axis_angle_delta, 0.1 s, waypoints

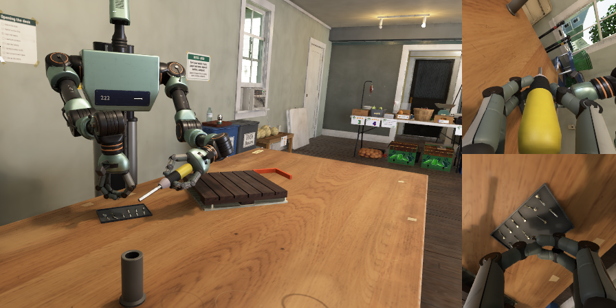R 626 -109 808, -7 9 -99, -57 -82 -4, 0, tips 0 -5 128, 12 5 129, -12 4 129. L 702 36 878, 37 -87 -33, -38 -47 80, 24, tips 0 24 145, 12 -16 146, -12 -17 146. Base. Camera 1608 -264 1168, -86 47 -21, 47 88 5

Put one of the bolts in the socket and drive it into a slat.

right position: -0.2 -2.5 1.7; rotation: 0.60 -0.20 0.77 22.5; thumb: 0.0 0.1 -0.1; index: 0.0 -0.1 0.0; middle: 0.0 0.0 -0.1
left position: -4.7 0.6 2.4; rotation: 0.40 -0.47 -0.79 24.2; gripper: 0.9; thumb: 0.0 -2.1 -0.8; index: 0.0 1.6 -0.6; middle: 0.0 1.9 -0.8
base: 0.0 0.0 0.0
